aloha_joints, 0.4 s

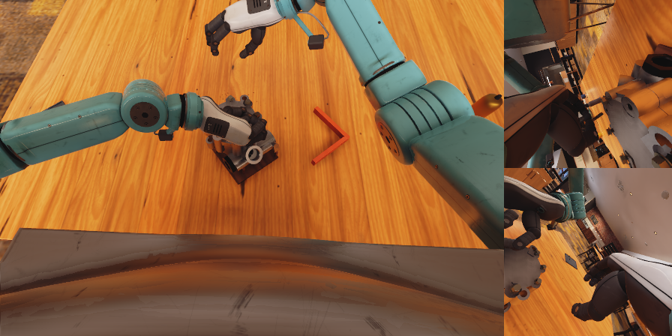R joints 62 0 -34 58 80 -75 -76, 559 69 221, 14 40 -91, -22 90 37, 48, tips 15 16 124, 21 78 125, 4 79 125. L joints 49 44 -70 117 80 -28 -101, 423 3 171, 69 -54 -49, 62 78 3, 0, tips 19 -37 106, 19 -53 108, 6 -45 65. Torso joints 323. Base. Head 3 66. Camera 122 3 594, 40 2 -92, 4 -100 0
[0.861, 0.771, -1.227, 2.038, 1.396, -0.482, -1.755, 0.00, 0.019, -0.037, 0.106, 0.019, -0.053, 0.108, 0.006, -0.045, 0.065, 1.081, 0.000, -0.594, 1.008, 1.404, -1.312, -1.319, 0.50, 0.015, 0.016, 0.124, 0.021, 0.078, 0.125, 0.004, 0.079, 0.125, 0.323, 0.000, 0.000, 0.000, 0.044, 1.159]

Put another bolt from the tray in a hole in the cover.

[0.855, 0.764, -1.235, 2.024, 1.408, -0.477, -1.788, 0.00, 0.019, -0.040, 0.105, 0.019, -0.050, 0.106, 0.006, -0.045, 0.065, 1.081, 0.000, -0.594, 1.007, 1.405, -1.312, -1.320, 0.50, 0.015, 0.015, 0.124, 0.021, 0.078, 0.125, 0.004, 0.079, 0.125, 0.323, 0.000, 0.000, 0.000, 0.044, 1.159]
